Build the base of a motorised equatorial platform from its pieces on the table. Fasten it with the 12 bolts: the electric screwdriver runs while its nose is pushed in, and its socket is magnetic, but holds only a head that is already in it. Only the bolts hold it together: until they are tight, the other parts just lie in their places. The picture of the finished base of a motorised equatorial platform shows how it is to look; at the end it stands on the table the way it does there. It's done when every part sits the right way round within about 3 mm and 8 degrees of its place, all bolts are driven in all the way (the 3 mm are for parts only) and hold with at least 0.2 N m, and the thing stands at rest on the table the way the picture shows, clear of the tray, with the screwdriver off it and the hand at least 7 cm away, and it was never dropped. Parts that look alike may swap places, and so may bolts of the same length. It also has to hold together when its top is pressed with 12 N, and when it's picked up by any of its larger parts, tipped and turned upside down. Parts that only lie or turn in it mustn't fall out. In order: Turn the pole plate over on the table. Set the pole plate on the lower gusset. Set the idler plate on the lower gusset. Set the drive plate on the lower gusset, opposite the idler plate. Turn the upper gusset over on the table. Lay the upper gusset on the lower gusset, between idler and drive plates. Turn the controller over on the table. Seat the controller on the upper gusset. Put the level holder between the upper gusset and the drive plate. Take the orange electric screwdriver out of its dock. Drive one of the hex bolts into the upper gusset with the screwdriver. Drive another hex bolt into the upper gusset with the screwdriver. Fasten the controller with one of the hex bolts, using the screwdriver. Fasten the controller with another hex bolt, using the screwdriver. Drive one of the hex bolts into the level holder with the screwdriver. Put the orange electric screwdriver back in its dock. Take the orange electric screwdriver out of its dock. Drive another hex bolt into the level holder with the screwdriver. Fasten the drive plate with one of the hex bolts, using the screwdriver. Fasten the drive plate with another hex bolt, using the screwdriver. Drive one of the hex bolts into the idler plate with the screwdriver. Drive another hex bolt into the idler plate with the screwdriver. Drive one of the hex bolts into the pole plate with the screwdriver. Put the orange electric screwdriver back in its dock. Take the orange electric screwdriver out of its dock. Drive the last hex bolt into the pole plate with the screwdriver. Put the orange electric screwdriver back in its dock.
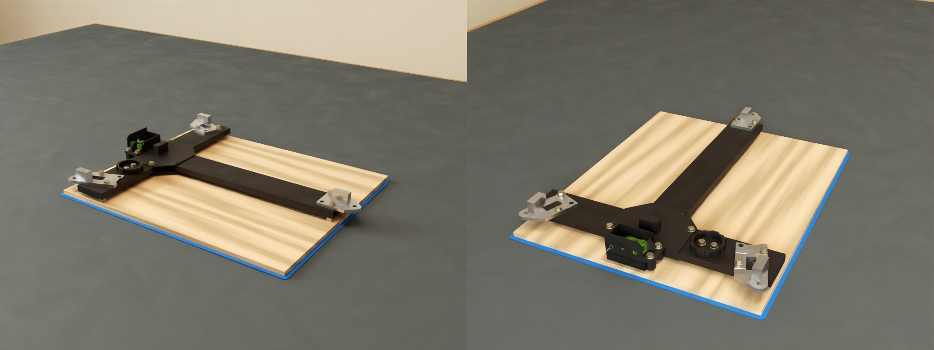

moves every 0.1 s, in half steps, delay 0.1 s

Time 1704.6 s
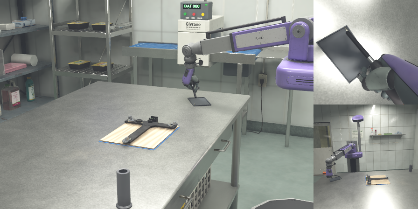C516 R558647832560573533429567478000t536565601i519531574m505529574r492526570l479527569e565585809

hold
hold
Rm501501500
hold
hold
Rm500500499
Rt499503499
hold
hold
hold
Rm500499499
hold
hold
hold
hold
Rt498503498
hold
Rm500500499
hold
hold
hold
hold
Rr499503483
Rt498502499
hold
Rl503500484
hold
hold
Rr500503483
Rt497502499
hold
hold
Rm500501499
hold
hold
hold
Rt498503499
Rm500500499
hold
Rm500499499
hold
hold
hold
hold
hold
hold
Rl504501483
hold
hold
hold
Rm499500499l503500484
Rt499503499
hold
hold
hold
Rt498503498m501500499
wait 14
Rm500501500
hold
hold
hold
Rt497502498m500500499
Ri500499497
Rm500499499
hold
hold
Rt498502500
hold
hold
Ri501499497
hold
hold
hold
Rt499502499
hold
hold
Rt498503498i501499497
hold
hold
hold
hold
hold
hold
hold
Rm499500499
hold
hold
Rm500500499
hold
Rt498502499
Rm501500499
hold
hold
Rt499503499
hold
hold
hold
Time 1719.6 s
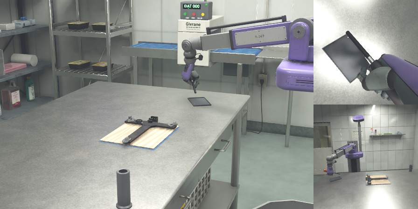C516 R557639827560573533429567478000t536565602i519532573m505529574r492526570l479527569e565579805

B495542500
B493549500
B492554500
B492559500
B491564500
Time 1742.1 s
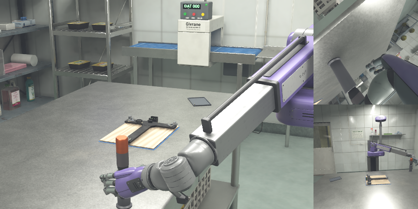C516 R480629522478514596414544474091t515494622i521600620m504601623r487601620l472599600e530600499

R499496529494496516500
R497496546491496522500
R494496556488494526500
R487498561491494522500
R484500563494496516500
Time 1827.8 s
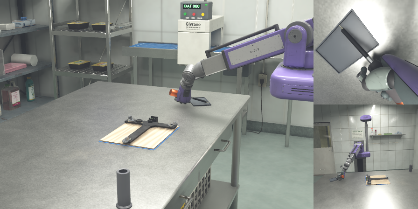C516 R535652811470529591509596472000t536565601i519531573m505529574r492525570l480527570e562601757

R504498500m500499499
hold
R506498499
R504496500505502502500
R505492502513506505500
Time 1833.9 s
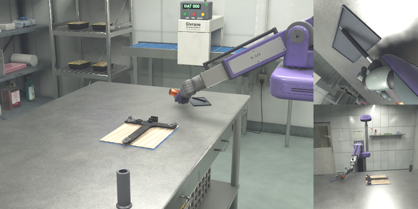C516 R536644811486482597494598517000t536565602i519531574m506528574r492525570l479527570e560614746

Rm501500499
Ri501499497
hold
Rm500501499
hold
hold
Rt498503498
hold
hold
Ri501500497
hold
Rm500500499
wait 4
Rm500499499
hold
Ri500499497
hold
hold
Rt499502499
hold
hold
Ri501499497
hold
Rr499503484
Rm499501500
hold
hold
hold
Rm501500499r500503484
hold
hold
Rt498502499
hold
hold
Rm500499499
hold
hold
hold
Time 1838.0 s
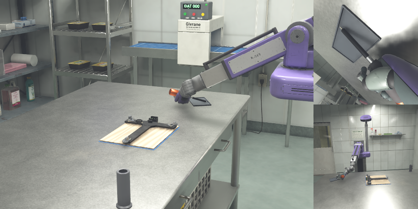C516 R536644811486482597494598517000t536565601i519532573m506528574r492525570l479527570e560614746

hold
R498488496m500500499
R493476490499500503500
R484466470496500506500
R471464448494498510500
R461466432491498513500
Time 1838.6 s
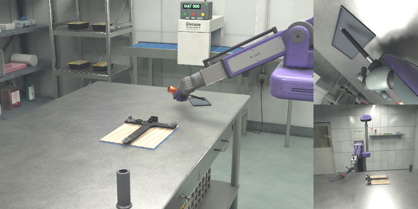C516 R534639807486483598491598516000t536565601i519532573m506529574r492525570l479527570e559610743

R456474426489500514500
R452478423490500516500
R453478420490498516500
R452476419490498516500i501498497m500501499
R453478420490498516500
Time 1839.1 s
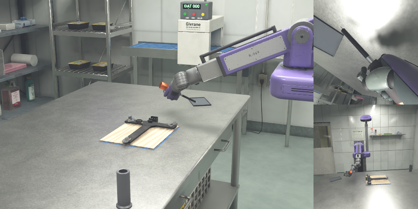C516 R521633786487489599478597508000t536565601i519532574m506529574r492525570l479527570e553602727

R451480421488498517500
R451480419488498517500
R451480419490498516500
R451480419490498516500
R451480421490498516500t498503499i500499497
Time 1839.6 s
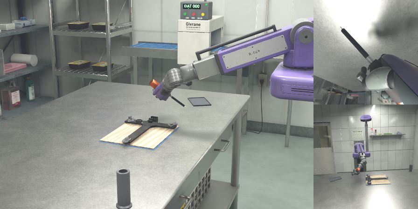C516 R508629764487496599464593499000t536565602i519531574m506529574r492525570l479527570e545595711

R452482423488498517500
R451482421488498517500m500499499
R454480422490498516500
R456480421490498516500
R459480422488498517500i501500497
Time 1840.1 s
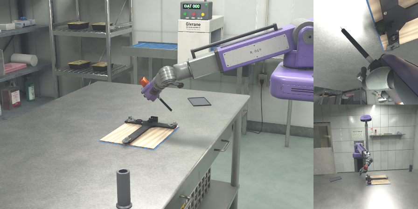C516 R495624743486502599450586491000t536565602i519531574m506529574r492525570l479527570e537590696

R459482422488498517500
R458484425488498517500
R458484425490498516500
R458482425490498516500
R456484426487498515500
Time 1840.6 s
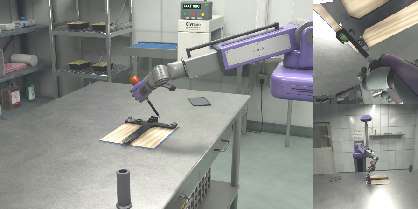C516 R483621722484509598438577483000t536565602i519532574m506529574r492525570l479527570e530586680

R457486428487498515500
R459488427490498516500
R460486426490498516500
R460486426488498517500m500501500
R459486427487498515500
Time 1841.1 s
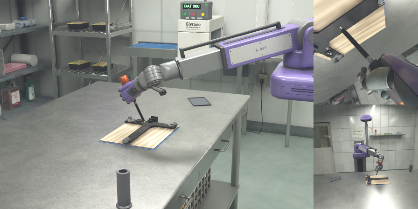C516 R471618701481516597428565475000t536566602i519532574m506529574r492525570l479527570e523584665

R459488429489498514500
R458492425489496514500
R462504434489498514500i501499497
R470518446491498513500
R481528465494498510500
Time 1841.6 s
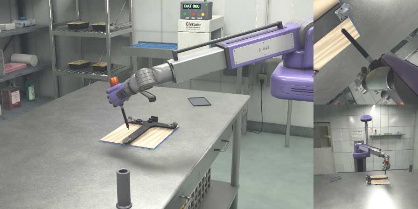C516 R460618682478522595421553469000t536566602i519532574m506529574r492525570l479527570e515583651

R495530485t499502499m499499499
R501520497
hold
R503498501m500500499
hold
R503496501497500499500m501500499
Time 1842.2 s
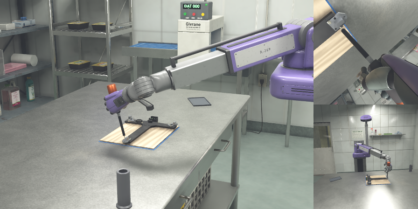C516 R458624678476522594419550468000t536565602i519532574m505529574r492525570l479527570e514589647

hold
Ri501498497
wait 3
Ri501499496
hold
hold
Rt498502498
hold
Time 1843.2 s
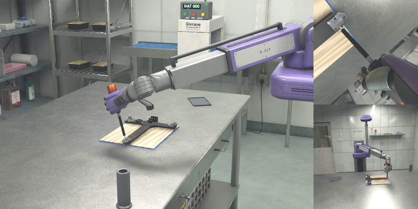C516 R458624678476523594420550467000t536565602i519531573m506529574r492525570l480527570e514589647

hold
hold
hold
hold
Rt498502500m500501499
hold
hold
Ri500500497
Rm500500499
hold
hold
hold
Rm500499499
Ri501499497
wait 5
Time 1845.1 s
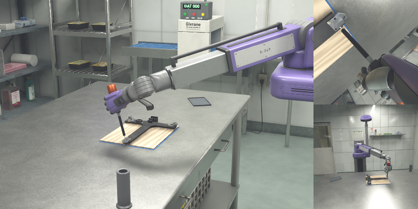C516 R458624678476523594420550467000t536565602i519532573m506529574r492525570l480527570e514589647

hold
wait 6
R503500501
R502502499t499503498
R502502499m500501500
R502500499
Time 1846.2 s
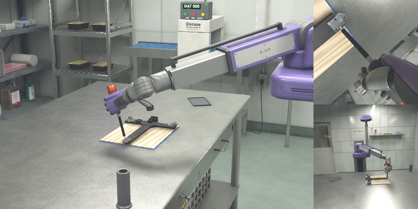C516 R458624678476523594420550467000t536565602i519532573m506529574r492525570l480527570e514589647

R503500501
R501500502t498502499
R499500503
R498498501499500503500
R505494497502500508500m500500499
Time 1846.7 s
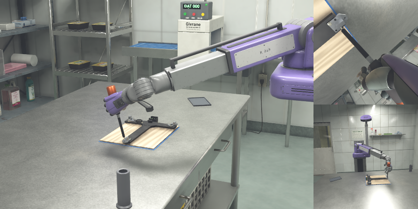C516 R457625678476523594419550467000t536566601i519532573m506529574r492525570l480527570e513590647

R515490495504500514500
R525486492506500522500m500499499
R528486489508500525500
R528488489508500523500
R523494493506500517500
